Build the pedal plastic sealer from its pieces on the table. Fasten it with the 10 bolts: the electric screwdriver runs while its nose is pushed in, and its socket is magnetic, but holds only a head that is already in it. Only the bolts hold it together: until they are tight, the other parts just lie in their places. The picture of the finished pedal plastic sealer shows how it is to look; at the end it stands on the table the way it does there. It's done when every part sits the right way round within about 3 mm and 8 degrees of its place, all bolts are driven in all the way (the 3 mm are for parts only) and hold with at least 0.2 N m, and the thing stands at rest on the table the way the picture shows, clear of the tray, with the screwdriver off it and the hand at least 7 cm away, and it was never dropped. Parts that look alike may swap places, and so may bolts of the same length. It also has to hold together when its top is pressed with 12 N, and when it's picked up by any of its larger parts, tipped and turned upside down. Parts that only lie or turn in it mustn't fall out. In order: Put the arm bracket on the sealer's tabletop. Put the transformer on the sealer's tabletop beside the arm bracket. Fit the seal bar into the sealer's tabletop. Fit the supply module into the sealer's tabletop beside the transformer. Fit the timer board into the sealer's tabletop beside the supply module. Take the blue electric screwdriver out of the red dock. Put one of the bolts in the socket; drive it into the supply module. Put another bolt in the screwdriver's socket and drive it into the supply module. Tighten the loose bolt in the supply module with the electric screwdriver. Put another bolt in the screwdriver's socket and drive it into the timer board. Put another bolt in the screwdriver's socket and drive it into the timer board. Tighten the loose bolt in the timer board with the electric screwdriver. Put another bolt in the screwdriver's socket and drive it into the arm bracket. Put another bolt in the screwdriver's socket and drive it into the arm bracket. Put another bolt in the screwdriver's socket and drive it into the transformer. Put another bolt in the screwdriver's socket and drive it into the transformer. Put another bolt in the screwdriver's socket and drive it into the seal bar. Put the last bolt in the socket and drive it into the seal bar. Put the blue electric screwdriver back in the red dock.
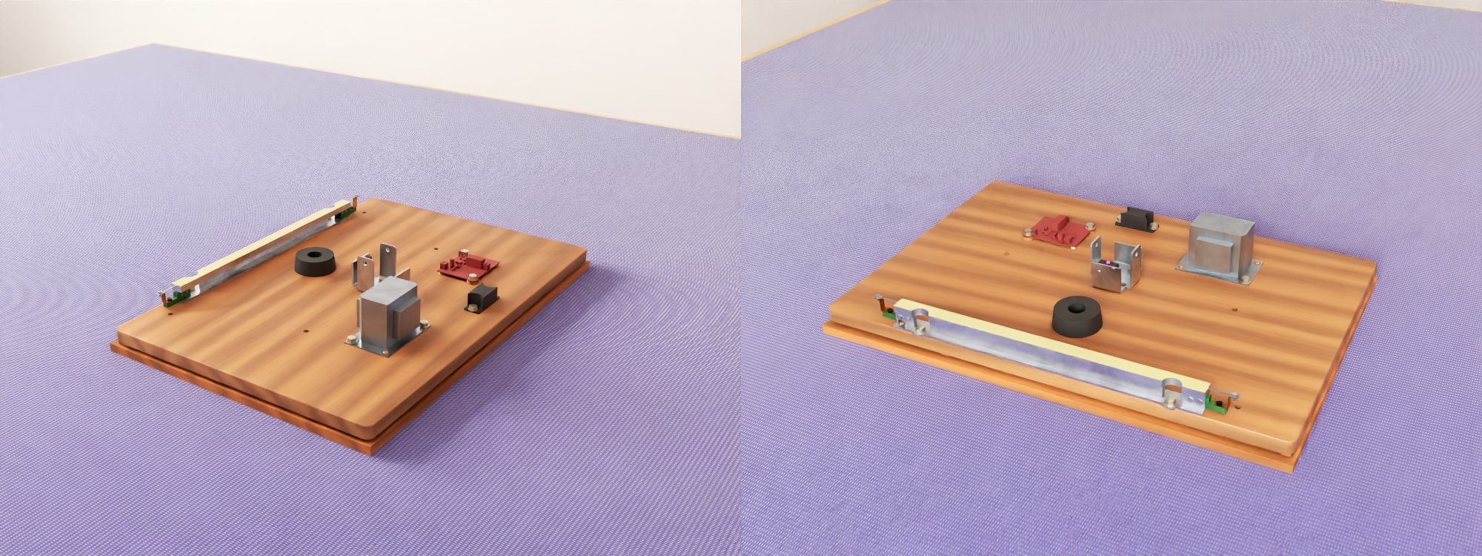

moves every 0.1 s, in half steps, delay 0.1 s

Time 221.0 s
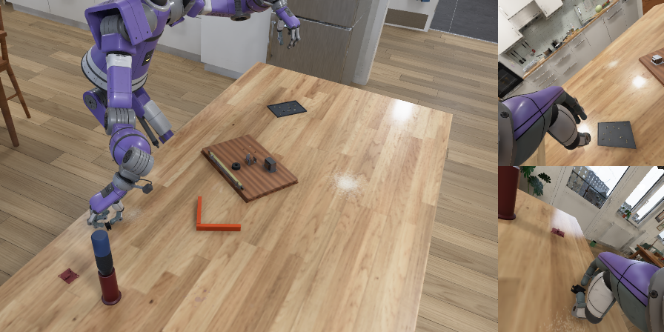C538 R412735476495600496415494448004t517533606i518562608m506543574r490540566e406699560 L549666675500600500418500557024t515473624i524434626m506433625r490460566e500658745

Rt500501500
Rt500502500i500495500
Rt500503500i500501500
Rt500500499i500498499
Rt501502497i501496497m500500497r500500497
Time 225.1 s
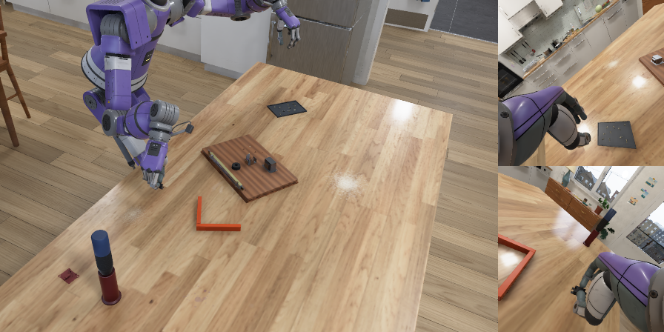C538 R449717505499600493490493401002t517534606i519557608m507545563r490543556e400708573 L549666675500600500418500557024t515473624i524434626m506433625r490460566e500658745

R568500558502442499500
R565502557502442499500
R566500554502442499500t501504499e487498497
R568500553501442497500
R568498553501442497500
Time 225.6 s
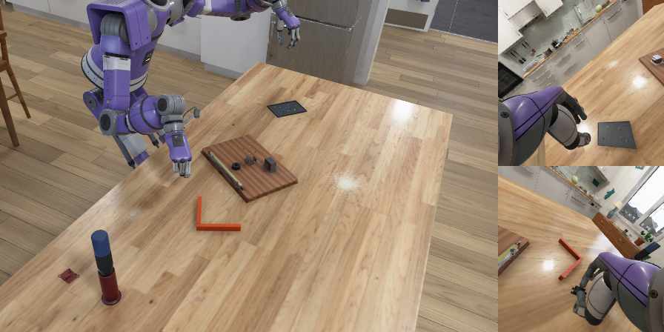C538 R467717520502600494541494409002t518534607i519557608m507545563r490543556e398708574 L549666675500600500418500557024t515473624i524434626m506433625r490460566e500658745

R571500556502442499500t500504498
R570498554500442500500
R568500553500442500500
R567500551502442499500
R568500553502442499500
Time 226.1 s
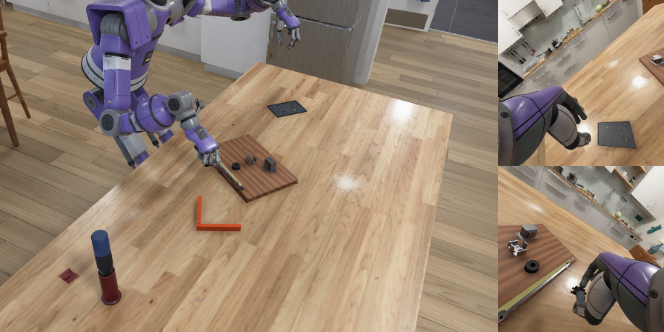C538 R485717534504600496581494441002t518534607i519556608m507545563r490543556e401706570 L549666675500600500418500557024t515473624i524434626m506433625r490460566e500658745

R570500554502442499500
R569500552501442497500
R569498552501442497500
R569498552502442499500
R570498554502442499500
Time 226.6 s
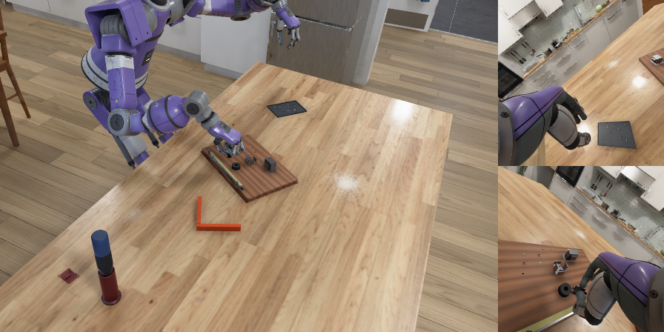C538 R503717549506600499599494490002t518534607i519556608m507545563r490543556e412702565 L549666675500600500418500557024t515473624i524434626m506433625r490460566e500658745

R570498554502442499500
R570498554502442499500
R570500554500442500500
R566508549500450500500
R565516548502458499500
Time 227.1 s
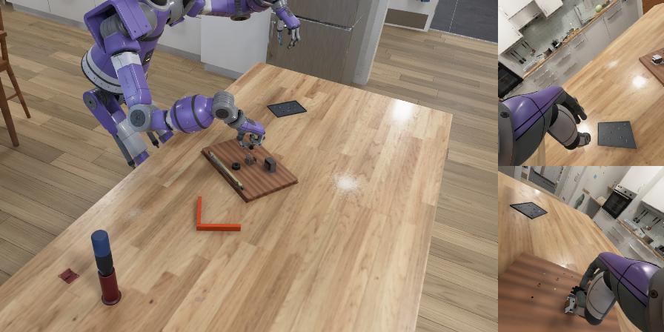C538 R521717563505600501592495540002t518534607i519556608m507545563r490543556e430694565 L549666675500600500418500557024t515473624i524434626m506433625r490460566e500658745

R557524541501468497500
R547530534499480498500
R532536524500490500500
R518534513
R507528505
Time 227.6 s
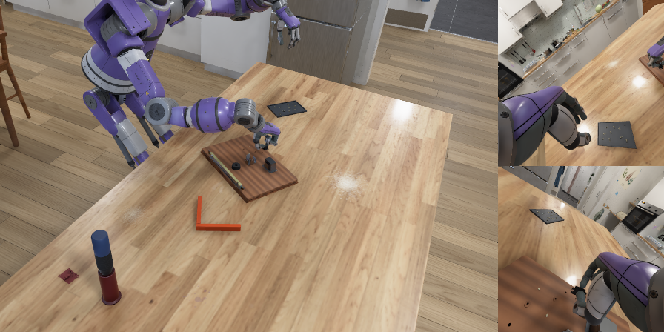C538 R532725571504600503584495555002t518534607i519556608m507545563r490543556e441691569 L549666675500600500418500557024t515473624i524434626m506433625r490460566e500658745

R501518502
R500510500499500498500
Rt500505497
hold
hold
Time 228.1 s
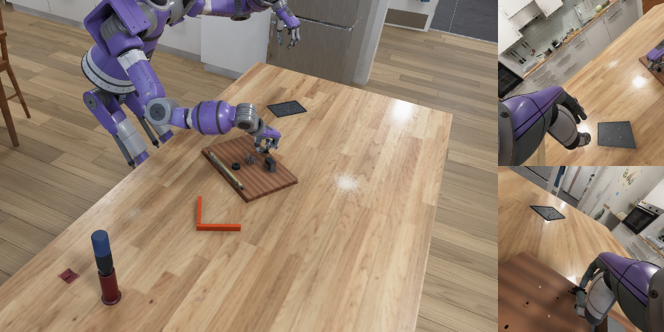C538 R532728571505600503584494555002t517534607i519556608m507545563r490543556e441692570 L549666675500600500418500557024t515473624i524434626m506433625r490460566e500658745

hold
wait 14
Rt501505497
hold
hold
hold
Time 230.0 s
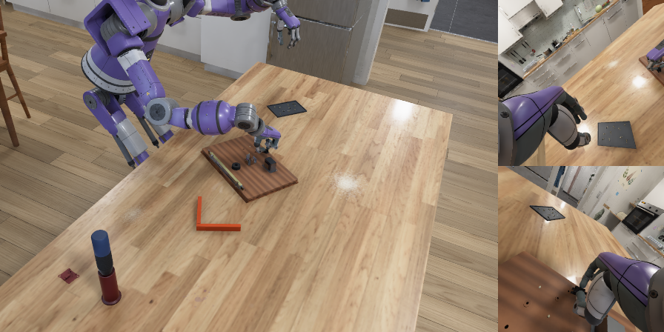C538 R532728571505600503584494554002t518534606i519557608m507545563r490543556e440692570 L549666675500600500418500557024t515473624i524434626m506433625r490460566e500658745

hold
hold
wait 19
R500502500505500504500
R500502500511500508500
R502502499518500513500
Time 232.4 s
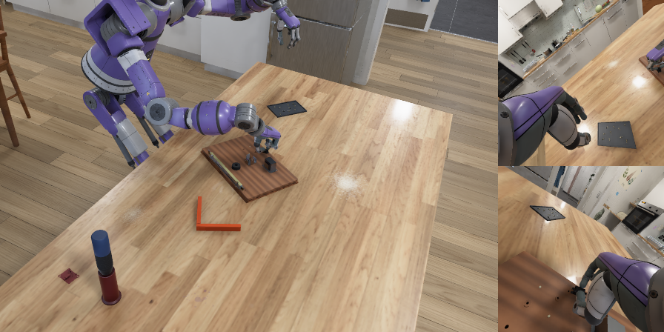C538 R532728571503600505584495554002t518534606i519557608m507545563r490543556e442691570 L549666675500600500418500557024t515473624i524434626m506433625r490460566e500658745

R502504499526498520500
R503506496528498524500
R503506496530500523500
R503506496526500520500
R504506498520500517500
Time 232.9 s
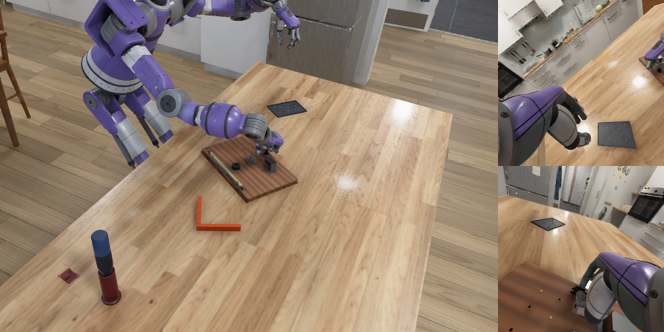C538 R532729571486595528584497554002t518534606i519557608m507545563r490543556e455678571 L549666675500600500418500557024t515473624i524434626m506433625r490460566e500658745

R500504500514498513500
R495502503508500507500e541426510
hold
R497504499499500503500
hold
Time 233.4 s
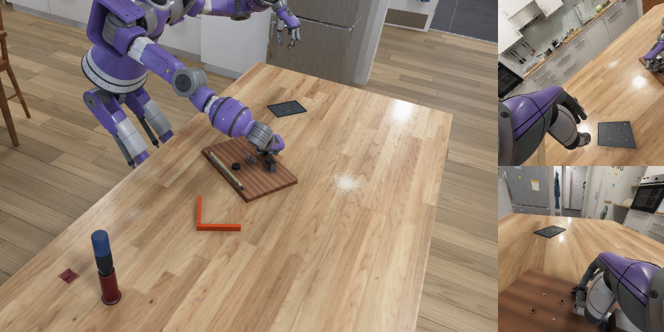C538 R531729572479591536584498554002t518534606i519557608m507545563r490543556e463664573 L549666675500600500418500557024t515473624i524434626m506433625r490460566e500658745

hold
R500500500
hold
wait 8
Re497510499
hold
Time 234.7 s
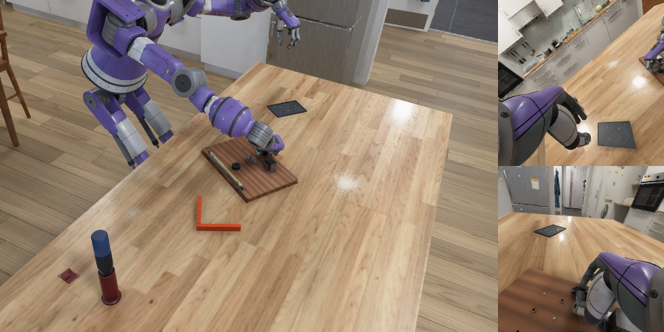C538 R531730572478591536584499554002t518534606i519557608m507545563r490543556e463665573 L549666675500600500418500557024t515473624i524434626m506433625r490460566e500658745

Re495512498
hold
hold
R500500500
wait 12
Rt500505498
hold
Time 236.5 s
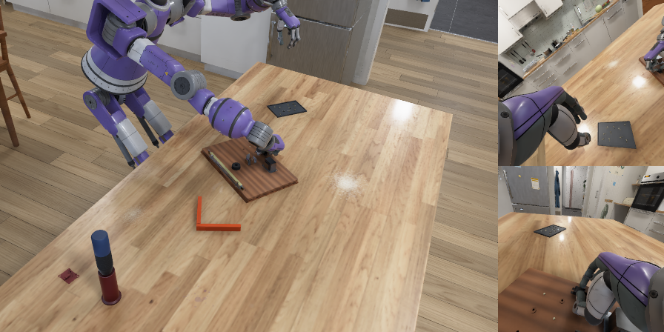C538 R531730572478591536584499554002t518534606i519557608m507545563r490543556e462666572 L549666675500600500418500557024t515473624i524434626m506433625r490460566e500658745

hold
hold
hold
hold
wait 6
Re505490502
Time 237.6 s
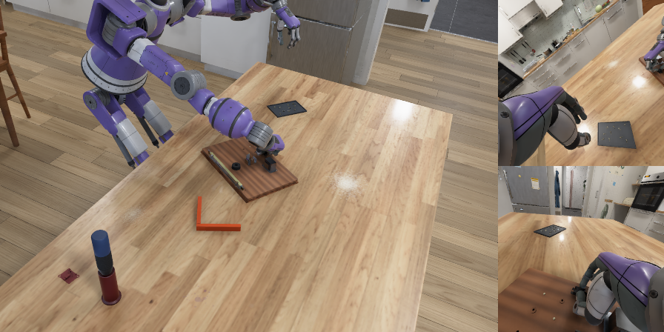C538 R531730572478591536584499554002t518534607i519556608m507545563r490543556e462666572 L549666675500600500418500557024t515473624i524434626m506433625r490460566e500658745

hold
R501500502
hold
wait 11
Ri500496498
hold
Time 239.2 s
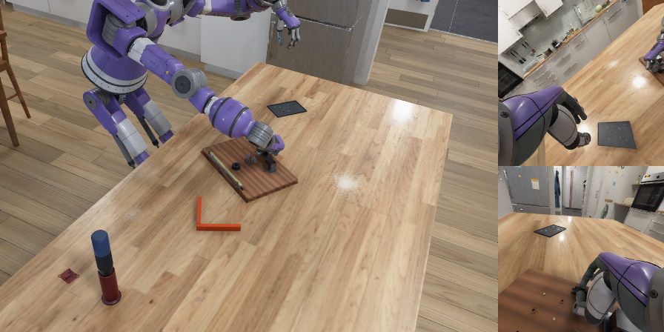C538 R531730572478591536584499554002t518534607i519556608m507545563r490543556e463665573 L549666675500600500418500557024t515473624i524434626m506433625r490460566e500658745

hold
hold
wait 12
Rt500505497
hold
hold
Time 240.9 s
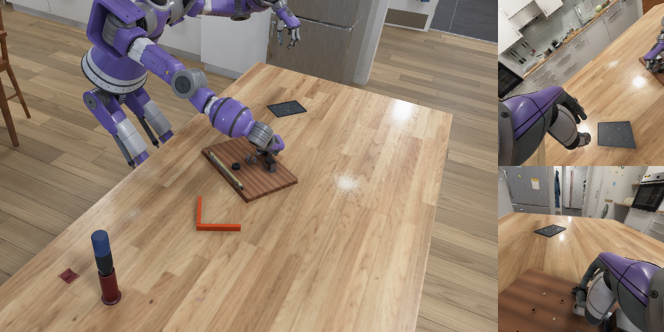C538 R531730572478591536584499554002t517534606i518557608m507545563r490543556e463665573 L549666675500600500418500557024t515473624i524434626m506433625r490460566e500658745

hold
hold
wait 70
R502500499499500498500e495510498
R503500496495500498500
R499500498489500497500
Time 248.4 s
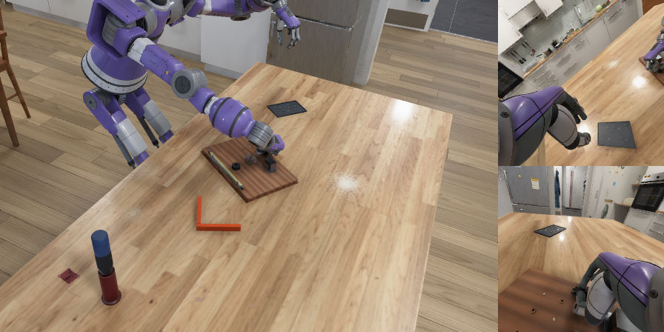C538 R531730572479591535584499554002t517534606i518557608m507545563r490543556e461667572 L549666675500600500418500557024t515473624i524434626m506433625r490460566e500658745

R498498501485500492500
R497496504481500489500
R499496503478500489500
R499498503479500490500
R498498501479502490500
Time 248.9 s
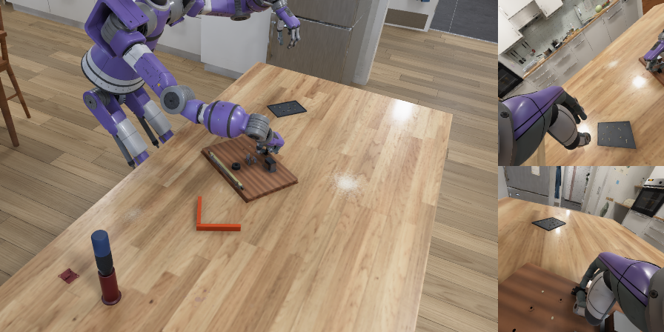C538 R531729571485597520584501554002t517534606i518557608m507545563r490543556e451683571 L549666675500600500418500557024t515473624i524434626m506433625r490460566e500658745

R499496503481500489500
R499496503481500489500
R503498501484500490500
R503502501488500495500
R503506501494500496500
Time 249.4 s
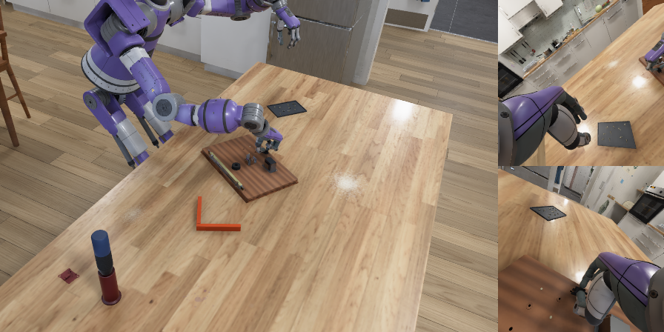C538 R532729571494600504584503553002t517534606i518557608m507545563r490543556e445688571 L549666675500600500418500557024t515473624i524434626m506433625r490460566e500658745

R500508500
R499508498
R499506498
R500506500i501496498
hold
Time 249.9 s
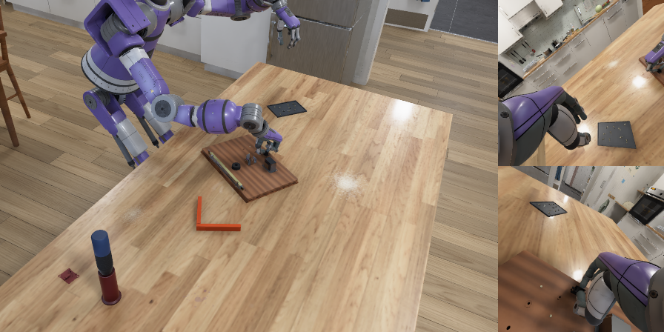C538 R532730571495600502585503553002t517534606i518557608m507545563r490543556e445689571 L549666675500600500418500557024t515473624i524434626m506433625r490460566e500658745

R498504501t501504498
R498504501t501505498i501495498
hold
hold
hold
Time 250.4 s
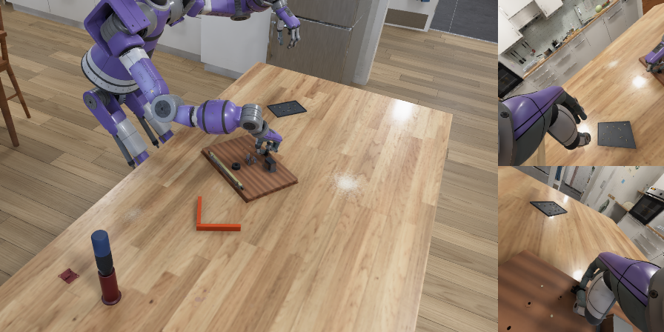C538 R532731571495600502585503553000t518535606i519555607m507545563r490543556e445689571 L549666675500600500418500557024t515473624i524434626m506433625r490460566e500658745

hold
hold
hold
hold
Ri500496498
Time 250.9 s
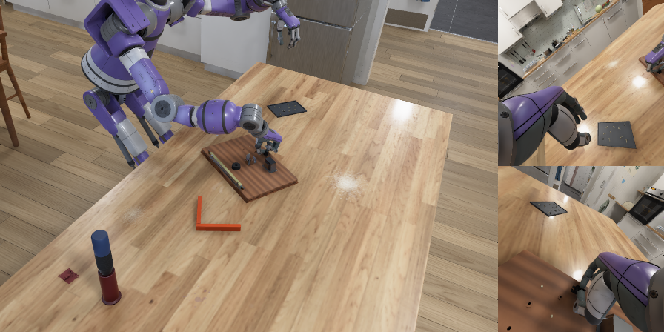C538 R532731571495600502585503553000t518535606i519555607m507545563r490543556e445689571 L549666675500600500418500557024t515473624i524434626m506433625r490460566e500658745

hold
hold
hold
hold
hold
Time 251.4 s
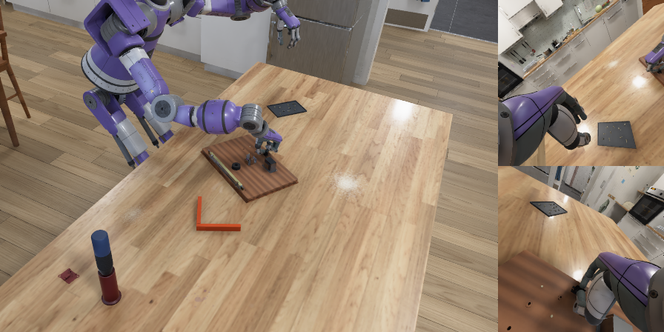C538 R532731571495600502585503553000t518535606i519555607m507545563r490543556e445689571 L549666675500600500418500557024t515473624i524434626m506433625r490460566e500658745

hold
Rt500504499i500499501
hold
Ri500499501
Ri500499501
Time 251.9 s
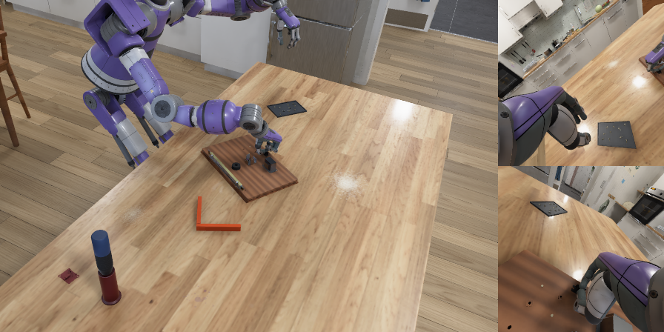C538 R532731571495600502585503553000t518537606i520551605m507545563r490543556e445689571 L549666675500600500418500557024t515473624i524434626m506433625r490460566e500658745

Rt500504498
Ri500498500
hold
hold
hold
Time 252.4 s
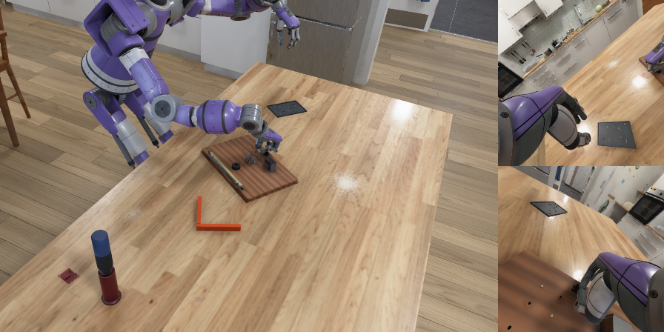C538 R532731571495600502585503553000t518538605i520550605m507545563r490543556e445689571 L549666675500600500418500557024t515473624i524434626m506433625r490460566e500658745

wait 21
R500504500500498500500
R500504500500492500500
R498504501500490500500
hold
hold
hold
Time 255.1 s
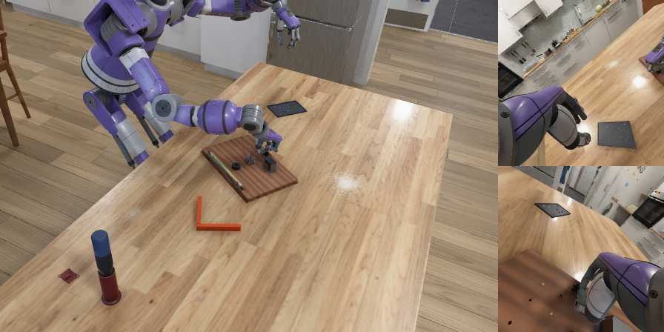C538 R531731571495600502582503557000t518538605i520550605m507545563r490543556e445688571 L549666675500600500418500557024t515473624i524434626m506433625r490460566e500658745

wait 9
R497502499498496501500
hold
R497502499500496500500
hold
hold
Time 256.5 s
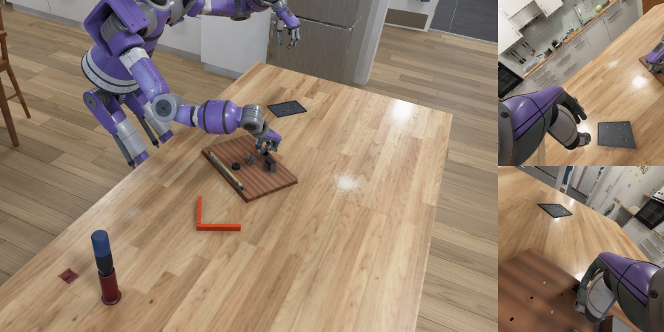C538 R531730571495600502581503559000t518538605i520550605m507545563r490543556e445688571 L549666675500600500418500557024t515473624i524434626m506433625r490460566e500658745

hold
Rt500503499
hold
hold
hold
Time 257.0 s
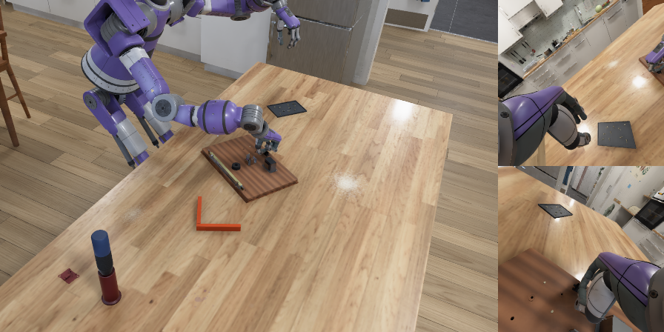C538 R531731571495600502581503559000t517540605i520550605m507545563r490543556e445688571 L549666675500600500418500557024t515473624i524434626m506433625r490460566e500658745

Rt501503499
hold
hold
Ri500498500
hold
hold
R499502498
Rt500504499
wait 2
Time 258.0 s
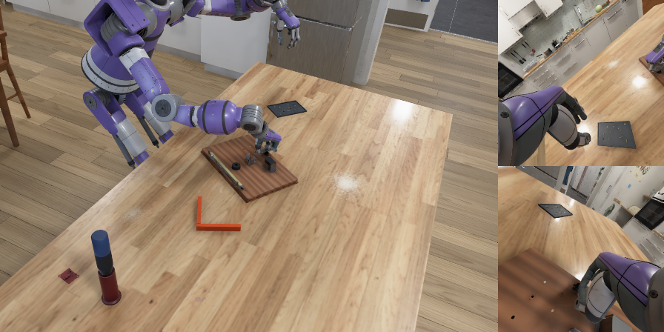C538 R531730571495600502581503559000t517541605i520549606m507545563r490543556e445688571 L549666675500600500418500557024t515473624i524434626m506433625r490460566e500658745

Rt501503499i501498500r500501500
hold
hold
Rt501504499i500497499
hold
hold
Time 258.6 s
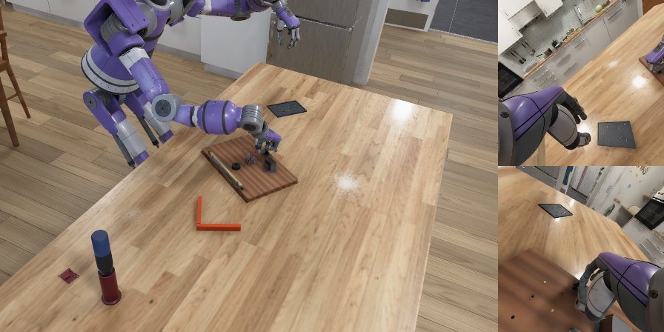C538 R531730571495600502581503559000t517541606i520549606m507545563r490544556e445688571 L549666675500600500418500557024t515473624i524434626m506433625r490460566e500658745

Ri500498499
Rt501504498i500497499
Ri500498499
Rt501502499i500501500m500500502r500499501
Rt500495500i499508501r500498505
Rt500489502i498514502m500499506r500497508
Rt500488501i498514502m500497509r500499507
Rt500492501i498513502m500498508r500499505
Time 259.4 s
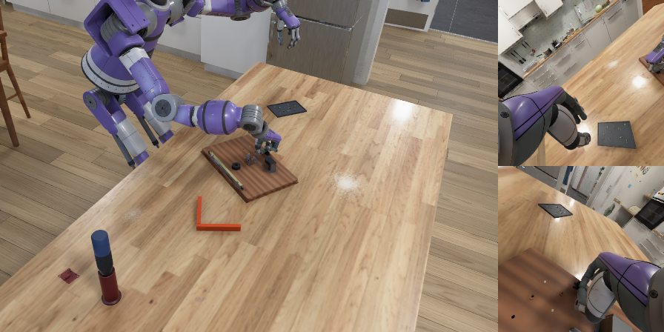C538 R531730571495600502581503559001t517535606i519557606m507544567r490541562e445688571 L549666675500600500418500557024t515473624i524434626m506433625r490460566e500658745

Rt500497500i498510502m500500506
Ri498508502r500499502
Rr500500501
Ri499505503
Ri499503503
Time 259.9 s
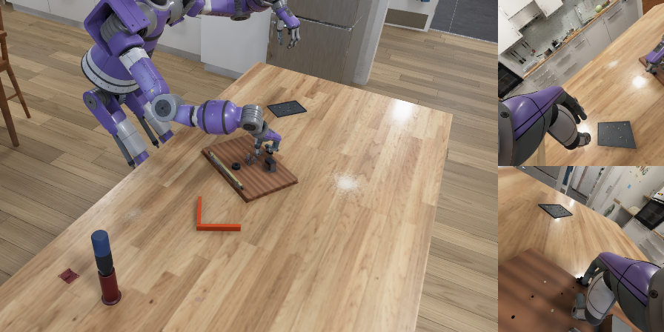C538 R531730571495600502581503559011t517529607i517567607m507543575r490540566e445688571 L549666675500600500418500557024t515473624i524434626m506433625r490460566e500658745

R502502499
R500500500
R500492500i499502503
R500482500i499501502
R502466499
R500450500i501497499
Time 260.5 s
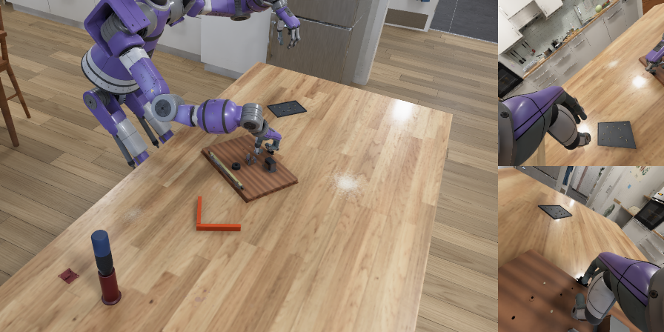C538 R531728571495600502580503559011t517529607i517569610m507543575r490540566e445688570 L549666675500600500418500557024t515473624i524434626m506433625r490460566e500658745

R500448500i501496498
R500460500
R500476500
hold
hold
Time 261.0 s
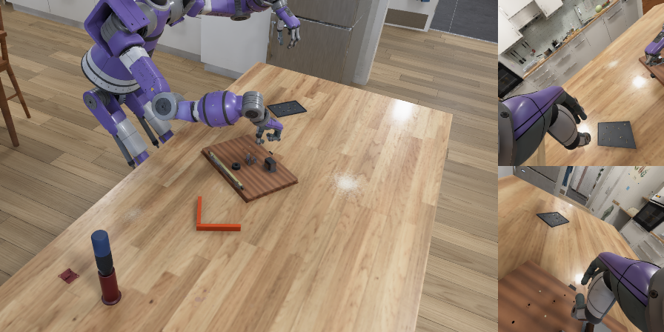C538 R531718571495600502581503559010t517529607i518565608m507543575r490540566e446685568 L549666675500600500418500557024t515473624i524434626m506433625r490460566e500658745

hold
hold
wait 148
R500494500
R500486500
R499472498500502500500
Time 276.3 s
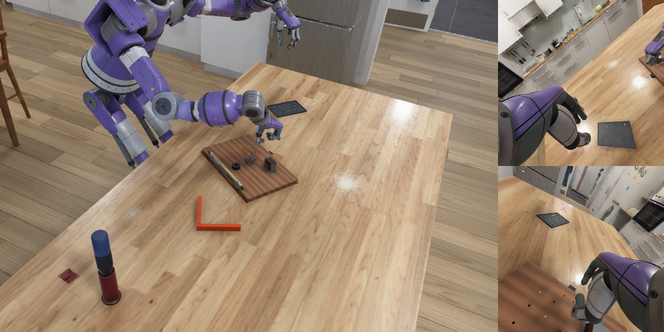C538 R531717571495600502581503559010t517529607i518565608m507543575r490540566e446685568 L549666675500600500418500557024t515473624i524434626m506433625r490460566e500658745

R495462496500504500500
R486444489500510500500
R476432483500514500500
R466424477499520498500
R457420473499526498500
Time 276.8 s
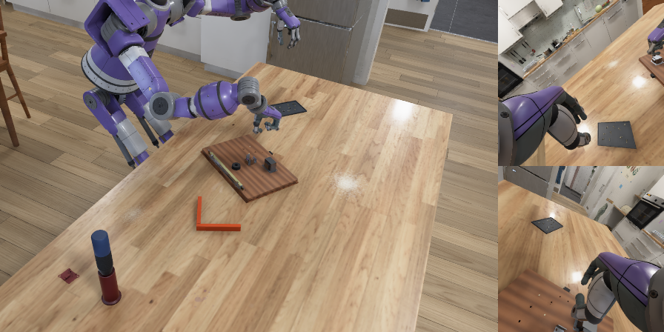C538 R526702568496600502586502551010t517529607i518565608m507543575r490540566e444683564 L549666675500600500418500557024t515473624i524434626m506433625r490460566e500658745

R451418469499530498500
R452418468500530500500
R450420465502532499500
R447424462499532498500e468478460
R439434459499536498500e448468441
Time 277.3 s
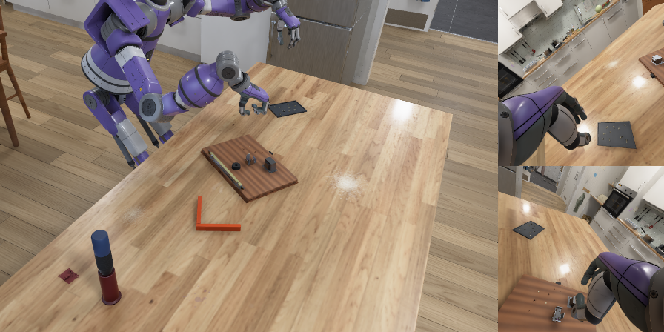C538 R513681559499600502597500525009t517529607i518565608m507543575r490540566e436681556 L549666675500600500418500557024t515473624i524434626m506433625r490460566e500658745

R435442457500538500500e431456432
R431452452498542501500e422456436
R428460451498544501500e423460450
R433470456498540501500e428466460
R441474460498536501500e433464467
